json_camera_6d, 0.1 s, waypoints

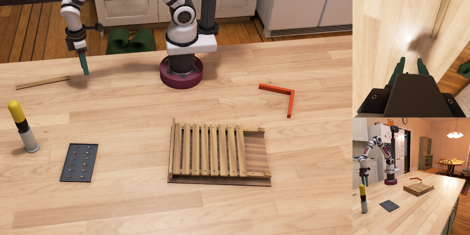R -337 -182 1399, 1 69 73, -38 -67 64, 34. Camera 995, 0 -68 -74
{"arm": {"position": [-0.337, -0.182, 1.399], "rotation": [-0.924, 0.284, -0.254, -0.381, -0.669, 0.638], "gripper": 0.034}}

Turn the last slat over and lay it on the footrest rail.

{"arm": {"position": [-0.379, -0.190, 1.426], "rotation": [-0.947, 0.233, -0.219, -0.320, -0.695, 0.643], "gripper": 0.034}}
